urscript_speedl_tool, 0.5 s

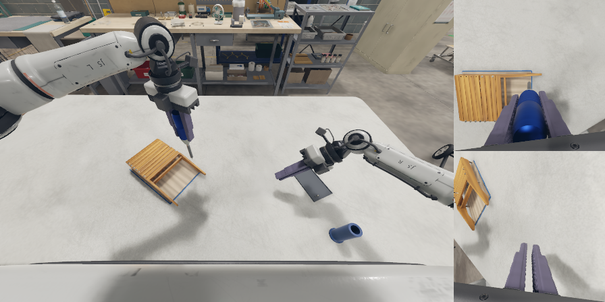R 206 521 284, -67 74 -3, 74 67 7, 10. L -138 355 347, 0 100 0, 89 0 -46, 37. Base. Head 0 52. Camera 610, 0 79 62, 100 0 0

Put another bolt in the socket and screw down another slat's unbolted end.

speedl(in_tool([0.048, 0.090, -0.050, -0.51, 0.08, 1.17]), a=5) # right
rq_move(235) # right
speedl(in_tool([0.027, -0.154, 0.019, -0.01, 0.00, -0.40]), a=5) # left
rq_move(255) # left
set_base([0.000, 0.000, 0.000])
set_head([0.00, 0.00])
